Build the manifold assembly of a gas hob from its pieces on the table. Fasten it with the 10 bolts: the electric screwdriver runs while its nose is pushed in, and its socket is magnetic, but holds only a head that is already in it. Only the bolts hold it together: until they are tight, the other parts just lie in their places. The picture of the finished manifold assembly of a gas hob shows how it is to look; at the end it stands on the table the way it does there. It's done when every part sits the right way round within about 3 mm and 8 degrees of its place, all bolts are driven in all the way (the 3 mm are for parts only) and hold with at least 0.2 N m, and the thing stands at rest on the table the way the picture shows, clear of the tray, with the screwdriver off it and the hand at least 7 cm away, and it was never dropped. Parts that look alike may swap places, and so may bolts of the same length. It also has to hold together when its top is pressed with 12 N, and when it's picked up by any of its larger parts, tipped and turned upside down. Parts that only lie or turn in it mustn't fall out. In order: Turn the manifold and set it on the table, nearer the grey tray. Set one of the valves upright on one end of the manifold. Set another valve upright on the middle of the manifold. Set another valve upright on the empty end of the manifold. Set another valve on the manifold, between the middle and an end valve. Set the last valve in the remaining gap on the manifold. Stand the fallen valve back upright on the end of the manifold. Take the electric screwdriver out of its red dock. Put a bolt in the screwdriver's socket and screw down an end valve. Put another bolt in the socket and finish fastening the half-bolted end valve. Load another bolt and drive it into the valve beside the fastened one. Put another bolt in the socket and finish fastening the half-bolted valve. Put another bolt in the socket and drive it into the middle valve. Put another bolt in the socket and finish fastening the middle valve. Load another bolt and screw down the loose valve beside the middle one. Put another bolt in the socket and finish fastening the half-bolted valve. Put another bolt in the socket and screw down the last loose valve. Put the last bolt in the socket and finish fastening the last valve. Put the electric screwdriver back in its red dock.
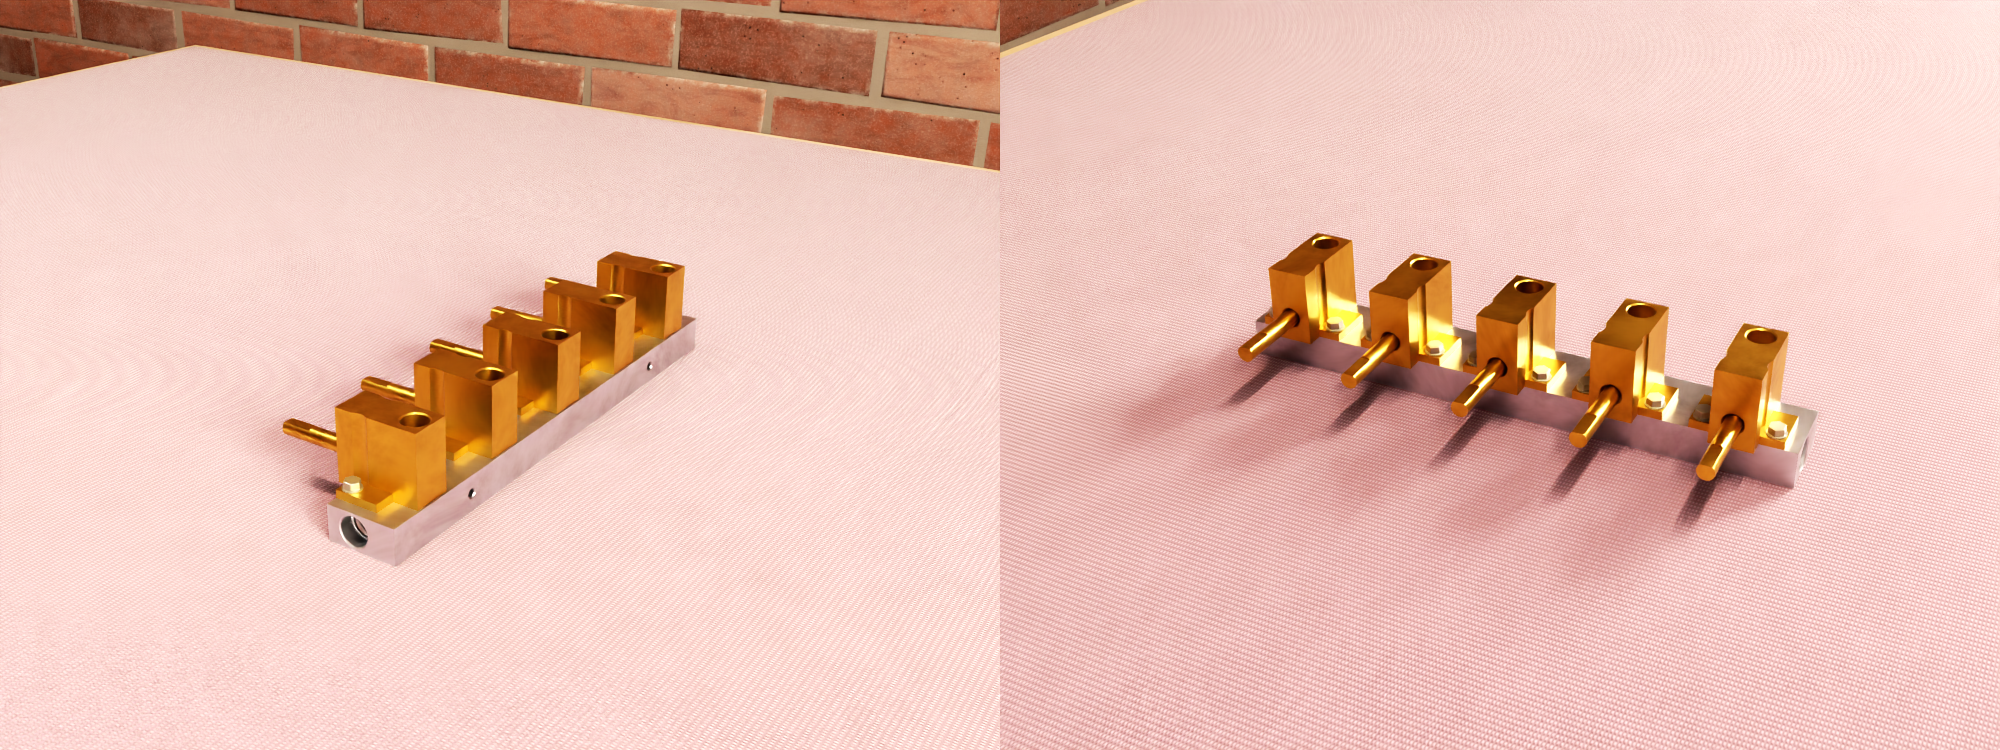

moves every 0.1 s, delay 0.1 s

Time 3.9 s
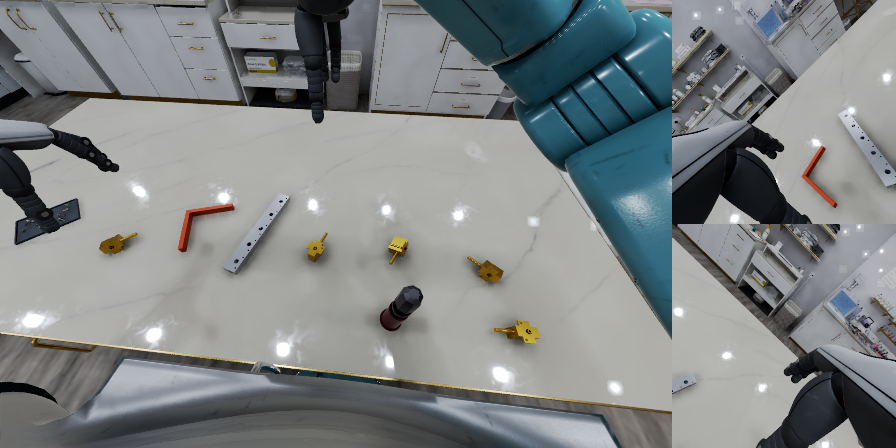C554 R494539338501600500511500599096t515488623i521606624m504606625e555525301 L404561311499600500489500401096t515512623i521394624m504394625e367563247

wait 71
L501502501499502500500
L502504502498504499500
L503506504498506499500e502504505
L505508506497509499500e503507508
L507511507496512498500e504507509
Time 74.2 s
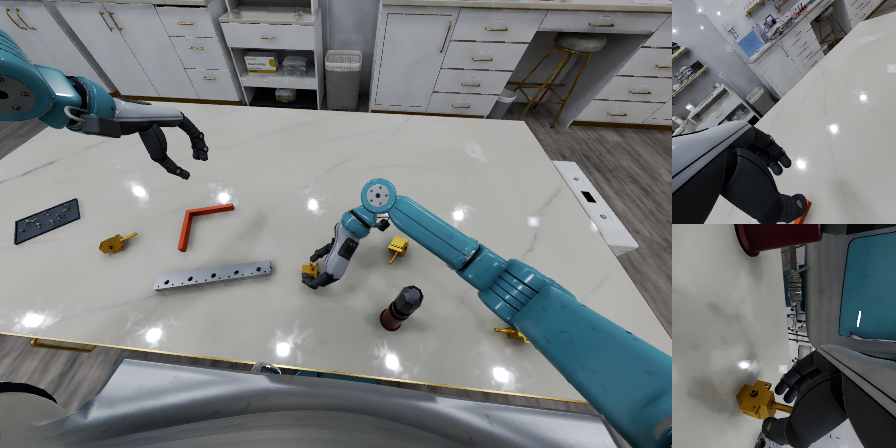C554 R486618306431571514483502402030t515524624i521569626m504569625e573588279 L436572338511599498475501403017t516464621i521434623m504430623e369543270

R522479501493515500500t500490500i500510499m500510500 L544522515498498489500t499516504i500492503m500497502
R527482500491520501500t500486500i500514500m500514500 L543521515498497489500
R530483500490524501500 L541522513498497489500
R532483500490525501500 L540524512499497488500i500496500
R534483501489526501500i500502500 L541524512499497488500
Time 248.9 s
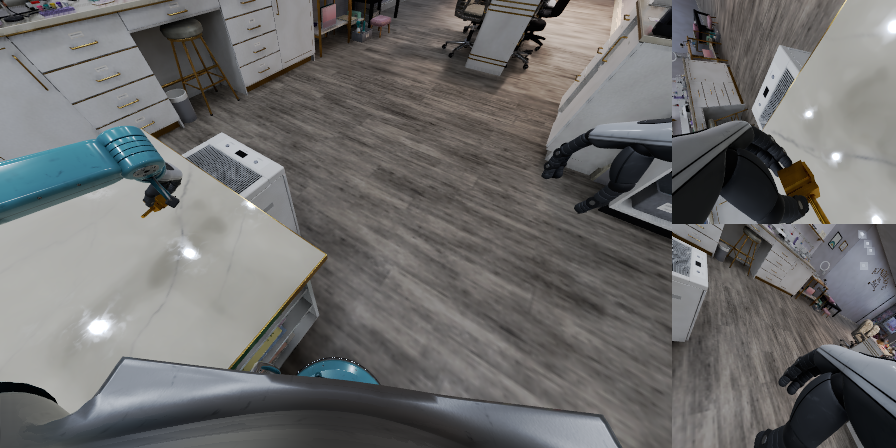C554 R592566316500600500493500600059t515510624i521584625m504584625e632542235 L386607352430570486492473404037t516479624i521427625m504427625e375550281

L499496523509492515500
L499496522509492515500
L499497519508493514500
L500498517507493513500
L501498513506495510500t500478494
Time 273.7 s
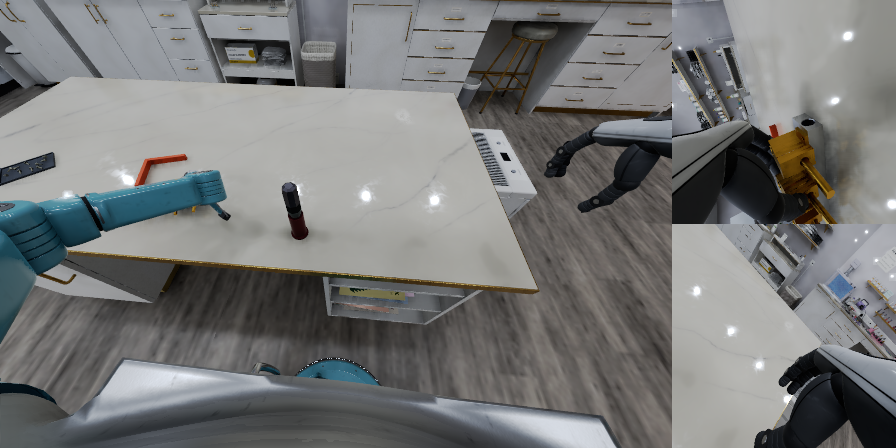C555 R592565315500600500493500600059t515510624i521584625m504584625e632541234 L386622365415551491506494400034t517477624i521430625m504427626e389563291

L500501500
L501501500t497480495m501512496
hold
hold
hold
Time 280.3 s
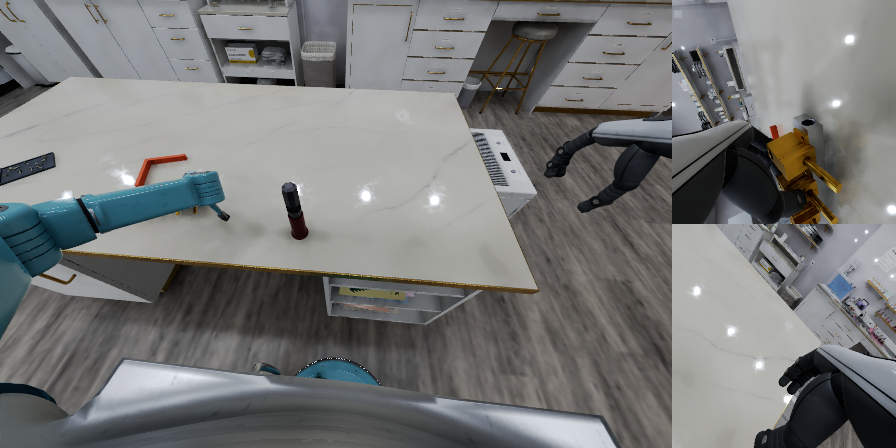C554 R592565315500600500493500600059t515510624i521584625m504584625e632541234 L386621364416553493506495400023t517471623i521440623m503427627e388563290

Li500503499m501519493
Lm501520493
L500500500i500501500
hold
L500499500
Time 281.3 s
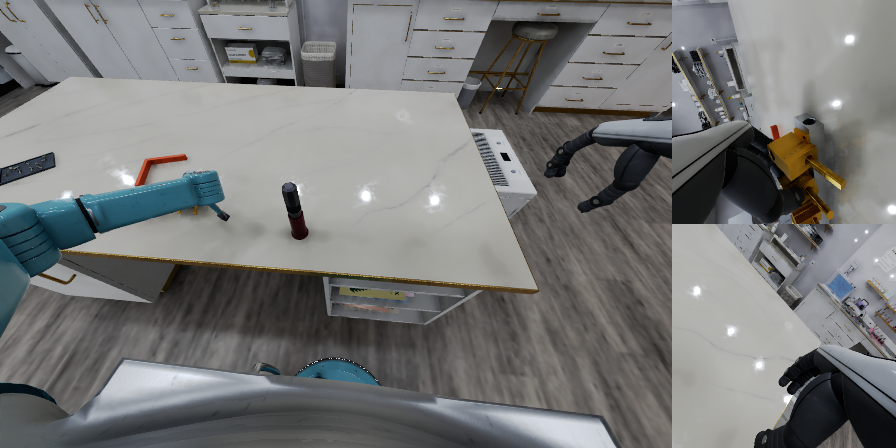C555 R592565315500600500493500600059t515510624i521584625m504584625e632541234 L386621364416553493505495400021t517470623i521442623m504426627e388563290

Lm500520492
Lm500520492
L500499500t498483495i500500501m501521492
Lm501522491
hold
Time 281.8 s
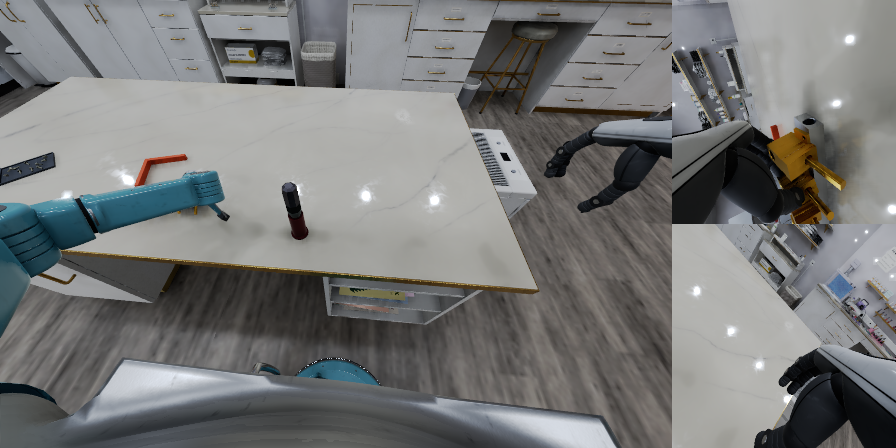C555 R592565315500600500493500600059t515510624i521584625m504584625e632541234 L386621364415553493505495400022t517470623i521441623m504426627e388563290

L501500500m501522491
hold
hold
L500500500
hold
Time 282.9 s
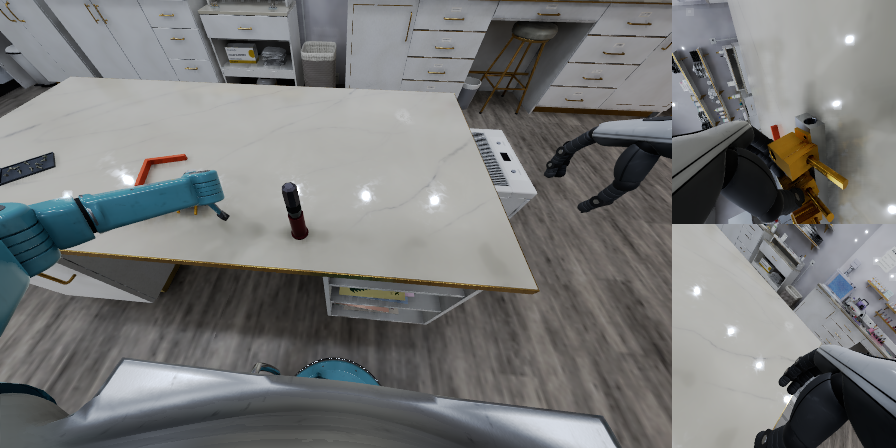C555 R592565315500600500493500600059t515510624i521584625m504584625e632541234 L386621364416553493505495400022t516471623i521441624m504426627e388563290

L500501500i500503498
Li500499501
L500500501t498483495
L500498501
hold
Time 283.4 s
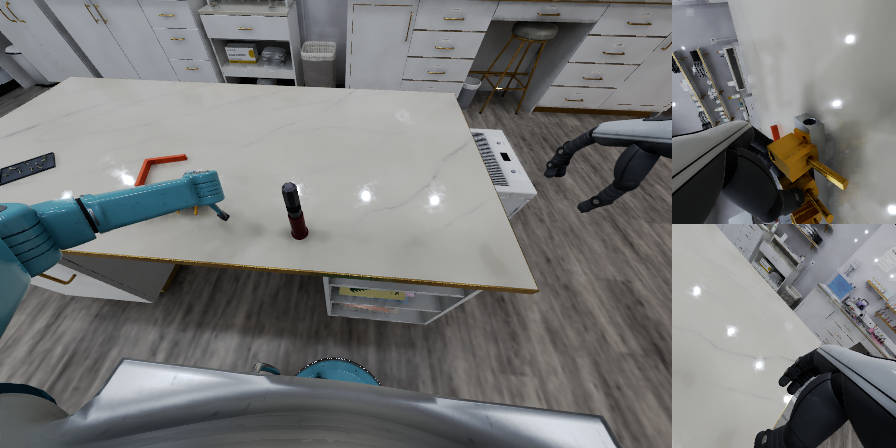C554 R592565315500600500493500600059t515510624i521584625m504584625e632541234 L386621365416553493505495400021t515471624i521444623m504426627e388563290

L500499500i500501499
Lt499484495i500503499m501520492
L500500500t499483495i500502499m501521491
L500501500
hold
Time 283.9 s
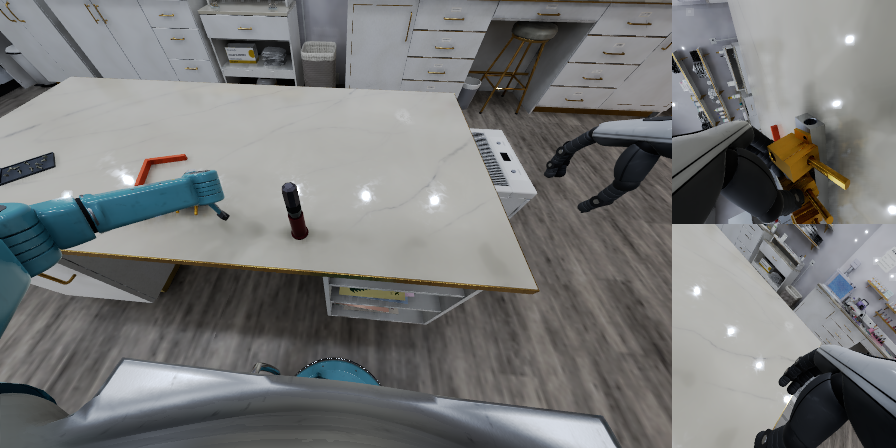C554 R592565315500600500493500600059t515510624i521584625m504584625e632541234 L386621365416553493505495400020t515471624i521446622m504426627e388563290

Li500499500
L500499502
hold
L501498502t499483495i500501500m500520492
L501497502t500483495
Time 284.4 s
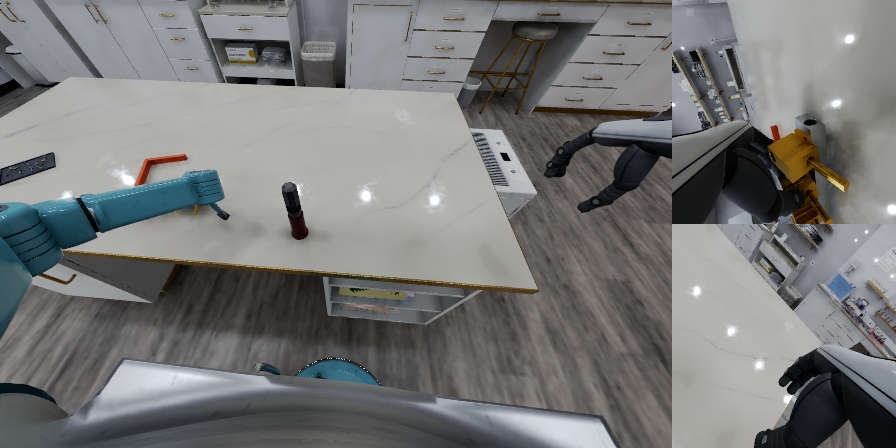C554 R592565315500600500493500600059t515510624i521584625m504584625e632541234 L386621365416553493505495400021t515472624i521445622m504426627e388563290

L500497501
L498501499t504486496i500502500m500504501
Lt503492497i500500501m500499503
Lt503491497i500501500
Lt502491497i500502499m500502501
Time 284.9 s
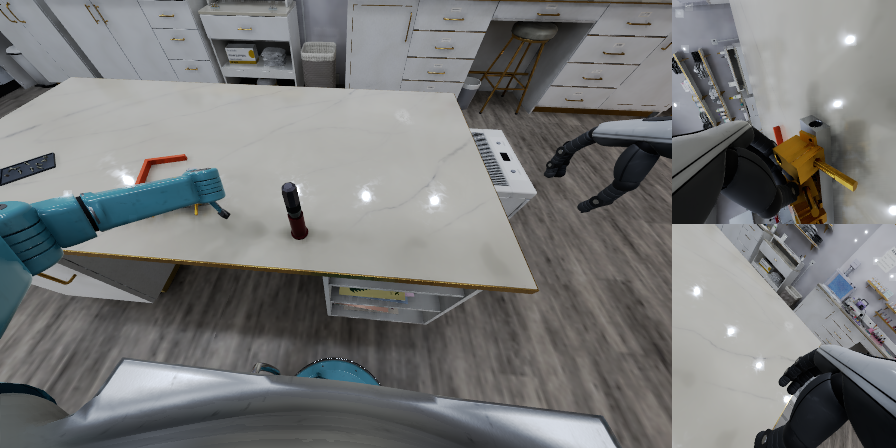C554 R592565315500600500493500600059t515510624i521584625m504584625e632541235 L386620365415553493505496400001t515461621i521446622m504443622e388563291

Lt500497500i500500501m500501501
Lt500503502i500496502m500500502
Le606647435
Lt501501501i500497501m500497502
Lt502496499i500501500m500501500
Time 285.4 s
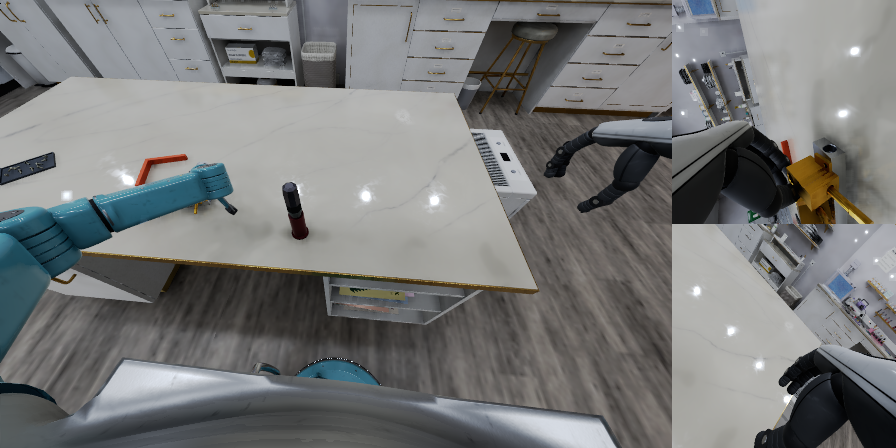C555 R592565315500600500493500600059t515510624i521584625m504584625e633541234 L404615376418557509490501401006t513464623i521443624m504443624e396573291

Lt502495499i500502500
Lt501495499i500503500
Lt501495499i500503499m500502500
Lt501495499i500504499m500502500
Lt500495499i500504499m500503500
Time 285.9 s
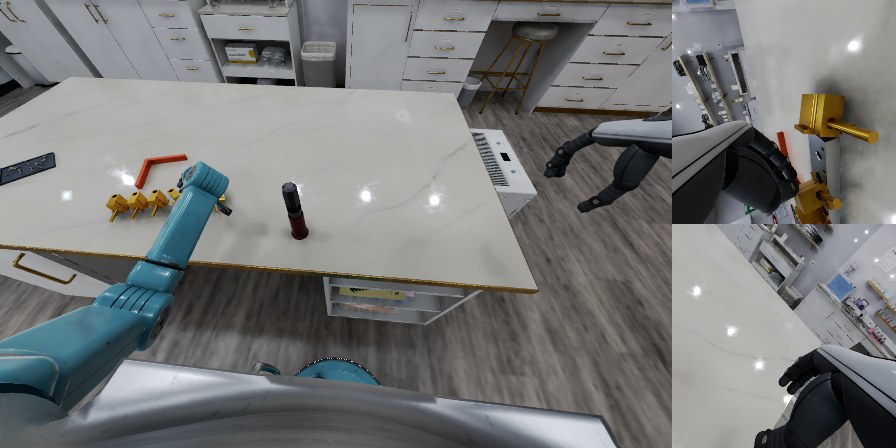C554 R592565315500600500493500600059t515510624i521584625m504584625e632541234 L386620365416554493505495400000t516457622i521446624m504446624e414600274

Lt500496499i500504499
Lt500494498i500505498m500503499
Lt501493497i499506498m500503499
Lt501492497i499507498m500503499
Lt501492497m500503499
Lt501490496i500508497
Lt502489496i500509496m501504499
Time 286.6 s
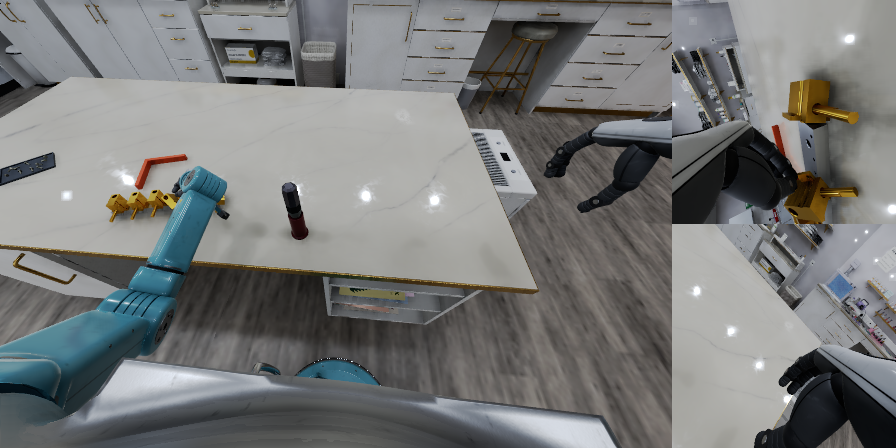C554 R592565315500600500493500600059t515510624i521584625m504584625e632541234 L386620365415553493505495400000t515454622i521448624m504450624e415600274

Lt502488495i499510496
Lt502487494m500504498
Lt502486494i499511495m500505498
Li499512495
Lt503486494
Lt503485494i499512495
Lt503485493i500513494m500505497
hold
Lt503485493
hold
hold
Lm501505498
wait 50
Rt500501500m500499500
R497500500500498499500t500506500i500494500m500494500 Lt504474486i498520490m501509495
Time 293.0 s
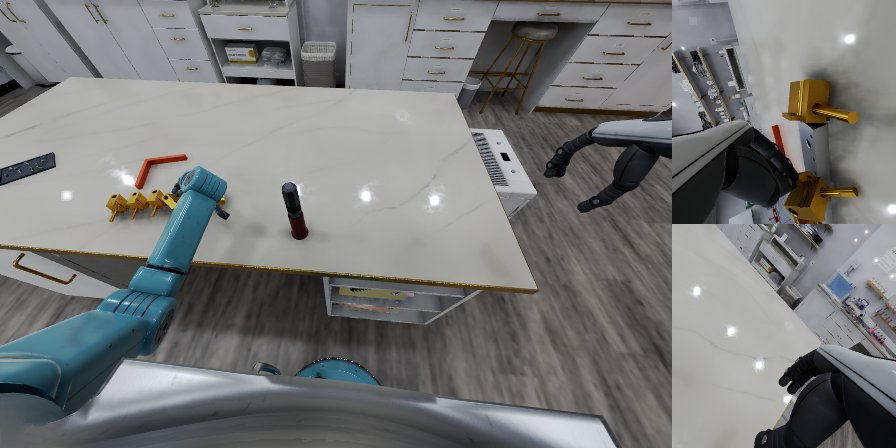C554 R592565315500600500493500600059t515510624i521584625m504584625e632541234 L386620365415553493505495400000t515453622i522448624m504451624e415600274

R500500500500500500500i500489500m500490500 Lt505470481i497523487m501510493
Rt500505500i500494500m500495500 Lt505471482
Rt500504500i500495500m500495500 Lm499510494
Rt500504500
Rt500504500 Lt506475484i497521488
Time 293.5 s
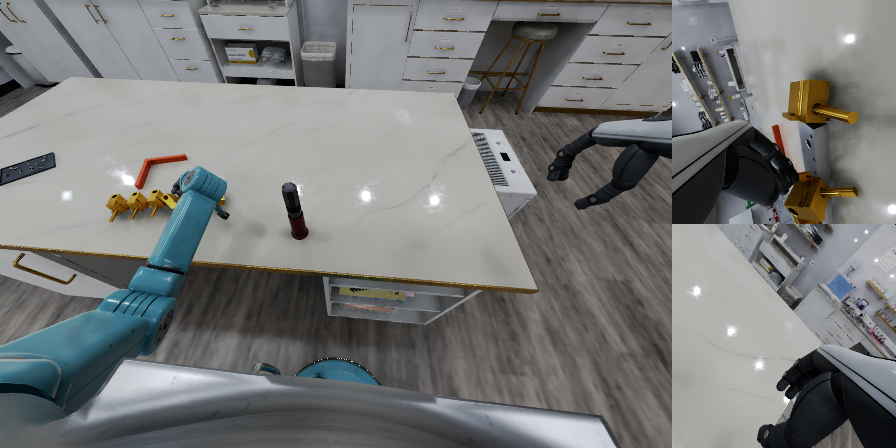C554 R592565315500600500493500600042t515517624i521574625m504574625e632541234 L386620365415553493505495400000t516449620i522450624m506452623e415600274

Ri500497500 Lt505474483i497522488m499510495
Rt501511498i500492498m501496499 Lt504473483
Rt500501500i500501500m501500500
Ri500503500m500501500 Li497523487
Ri500504501
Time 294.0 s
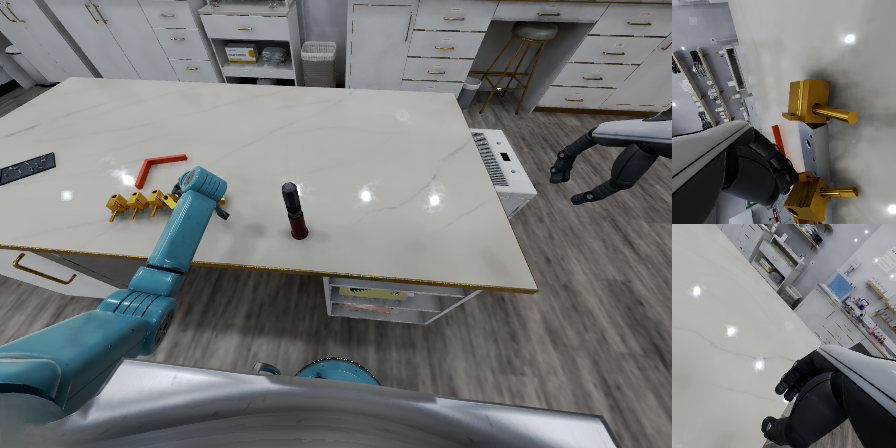C554 R592565315500600500493500600035t515522624i521572625m504573625e632541234 L386620365415553493505495400000t514449620i521451624m505453623e415600274

hold
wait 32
Le494497501
Le483492503
Le475486504
L500500500e473483506
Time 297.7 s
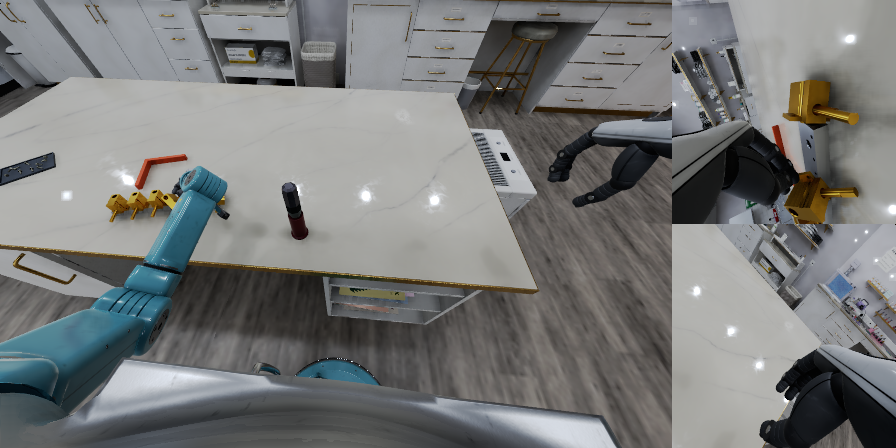C554 R592565315500600500493500600038t515521624i521573625m504574625e632541234 L386620365415553493505495400000t515449620i522451624m505453623e409596275

Le474481507
Le476480508
Le478479508
Le481479509
Le483479509
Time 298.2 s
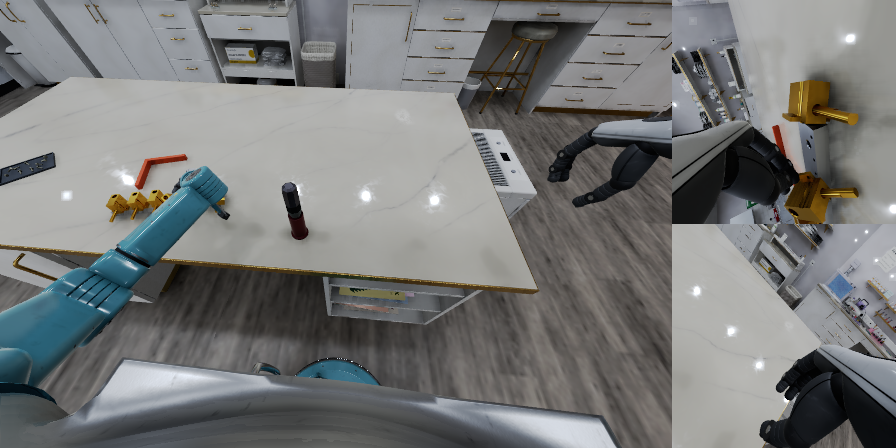C554 R592565315500600500493500600038t515521624i521573625m504574625e632541234 L386620365415552493505495400000t515449620i522451624m505453623e397586279

Le485478510
Le487478510
Le489478510
Le491479510
R497500500500498499500 L500499500t505480488i498516491m500504496e494484508
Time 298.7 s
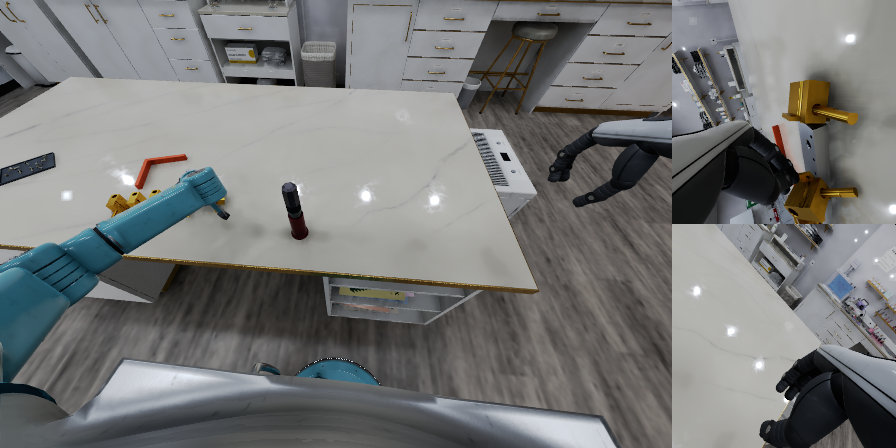C554 R592565315500600500493500600038t515521624i521573625m504574625e632541234 L386620365415553493505495400000t515449620i522451624m505453623e390575284

R492501500501496498500 L501498500t502506501i500495500m499486502
R482502500503491497500 L503496501t501532504i501473502m499473503
R471504500504485495500 L503493501t501540505i500472501m500470503
R462506499506480493500 L504490501t500536504i499473501
R457509498507476491500 L504486501m501486500
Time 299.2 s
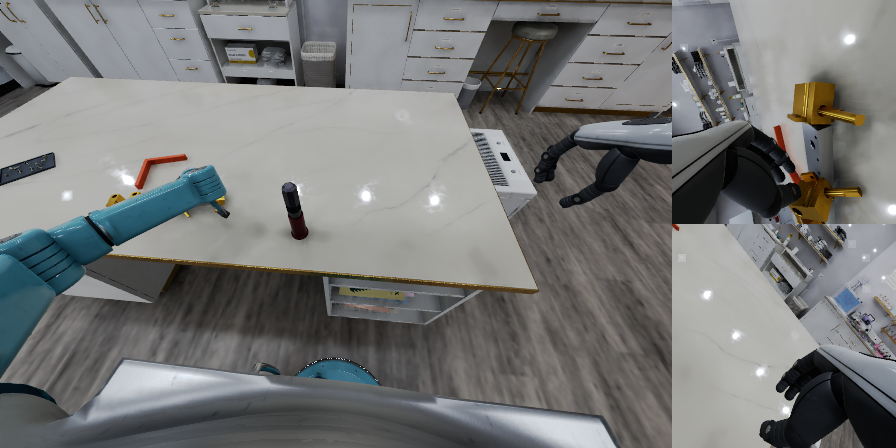C554 R583566316506600505477497597038t515520624i521573625m504574625e631545240 L387618365415553493505495400038t515479625i522425626m504426626e389572286

R454509497507474491500 L505481501
R454509497507473491500 L505475501
R453508497507473491500 L509471498500501497500
R451507497507474491500 L513469493499502492500
R451506498507474491500 L518467486499504486500
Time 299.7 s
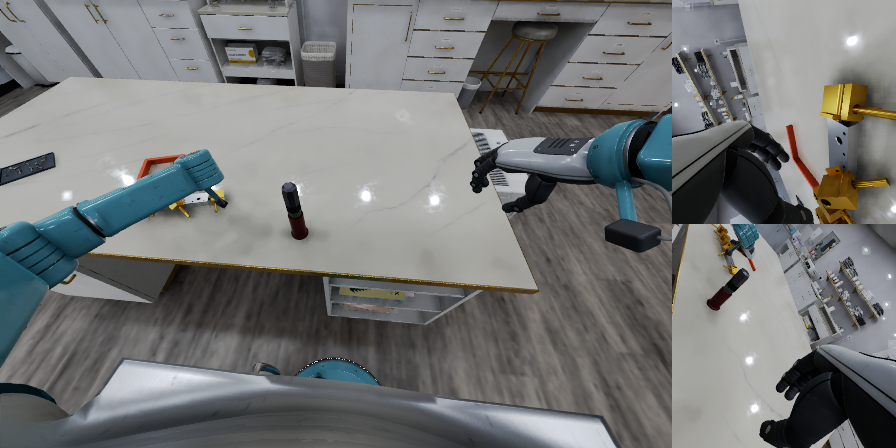C555 R559570315517596523434493575038t515520624i521573625m504574625e624555256 L391606365417556494504495400060t515491625i521415626m504416626e387568286

R453506500507473491500 L520463480499505481500
R454506501507473491500 L522462475498506478500e478477486
R453507500508474491500 L524462473498506475500
R452507500508474491500 L527463471498506474500
R451507500507474491500 L529463470498507473500
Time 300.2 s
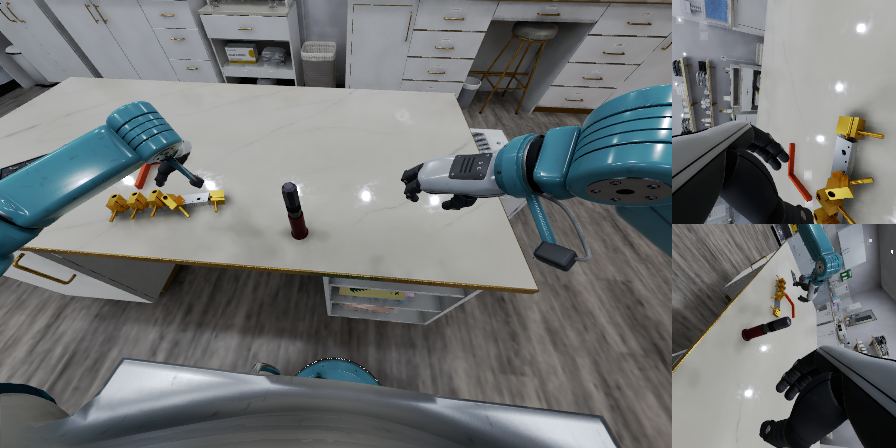C554 R534574316517588544406501534038t515520624i521573625m504574625e610561275 L403588353443582500491493401060t515491625i521415626m504416626e376557278

R452507499507473491500 L529464471498507473500
R453507497507473491500 L527464473497507473500
R454507497508474491500 L525467475498507475500
R453508498508474491500 L522471478498506478500
R453508498507473491500 L516479483498504482500
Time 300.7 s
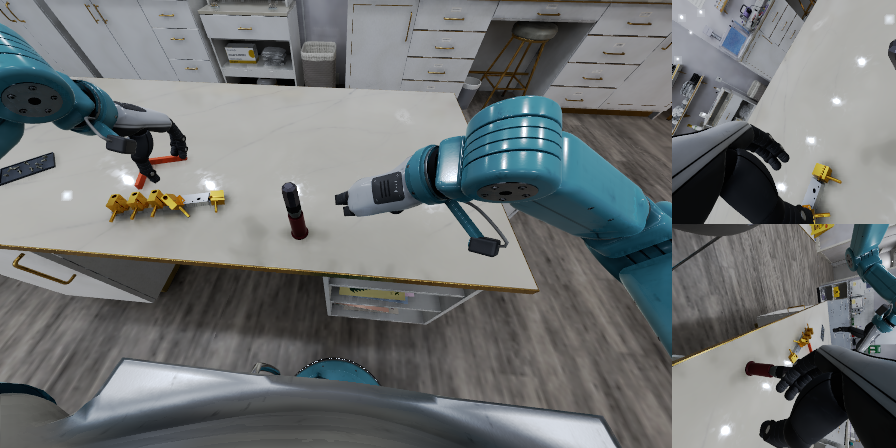C554 R509577316506579561402517488038t515520624i521573625m504574625e592561289 L419570339484599502476498403060t515491625i521415626m504416626e369548269

R455508499507473491500 L511486490499503488500
R459506500507475491500 L506492495499501493500
R464505501506478492500
R472503501504483495500
R482502501503489497500
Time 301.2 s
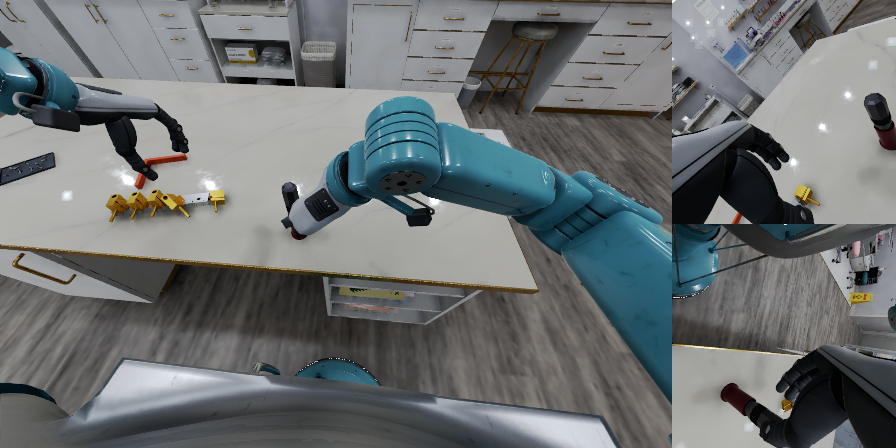C554 R486580317489572568420535450038t515520624i521573625m504574625e575557297 L424565334499600500472500404060t515491625i521415626m504416626e367545266

R491501500502495498500
hold
R499500500
hold
hold
hold
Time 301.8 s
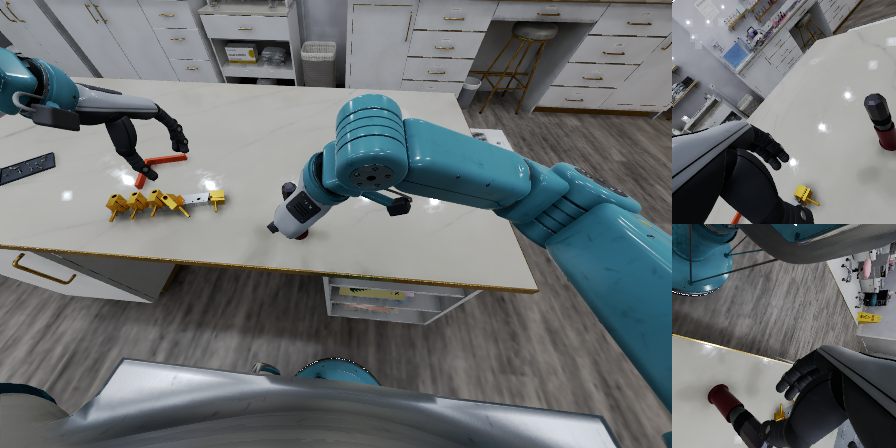C554 R483581317486571569425538446038t515520624i521573625m504574625e572557298 L424565335499600500472500404060t515491625i521415626m504416626e367545266

hold
B500502500
B502508500
R500500500500499500500 B504517500
B506527500
B508536501
B510543501
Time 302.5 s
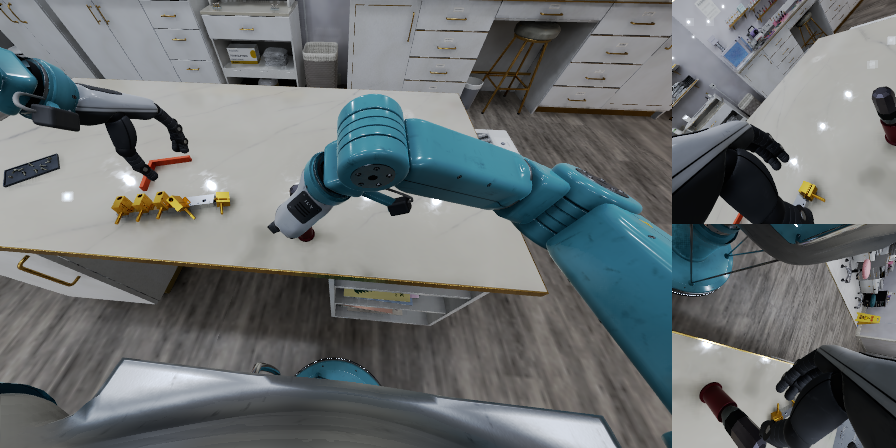C554 R483581317485571569425538445038t515520624i521573625m504574625e570557298 L424565335499600500472500404060t515491625i521415626m504416626e365545267

B512550501
B513556500
B514560501
B515563501
B515565501
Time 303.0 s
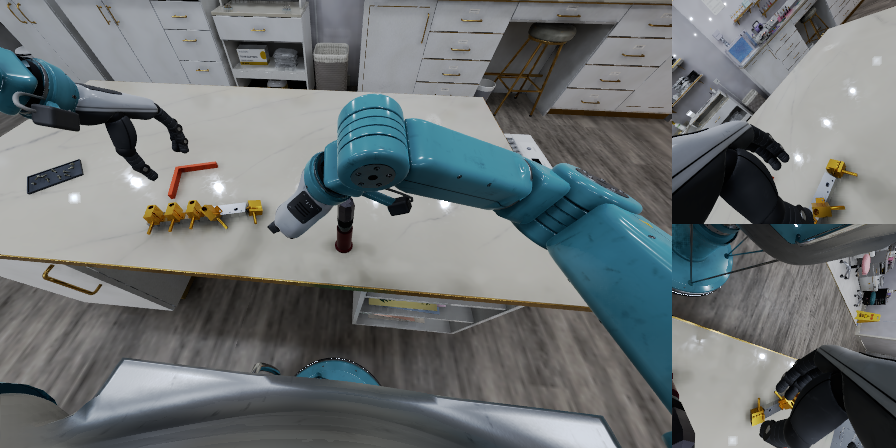C554 R483581317485571569425538445038t515520624i521573625m504574625e569557299 L424565335499600500472500404060t515491625i521415626m504416626e364545267

B516567501
B516567501
B515565501
B514561501
B513557500
